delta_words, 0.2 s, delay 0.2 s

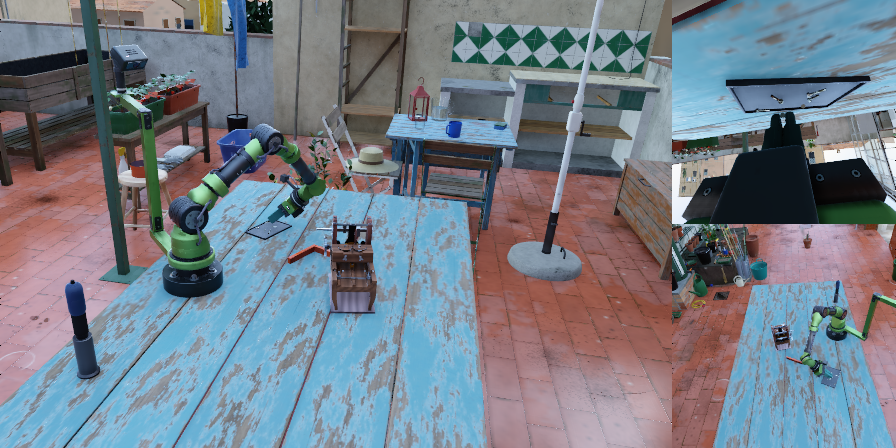R -195 769 1790, -69 68 26, -33 3 -94, 6. Camera 811, 2 40 92, 100 -4 0

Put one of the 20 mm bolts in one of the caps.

R right 38 up 41 near 68 tipaway 8 ccw 6 tipright 13 close 6
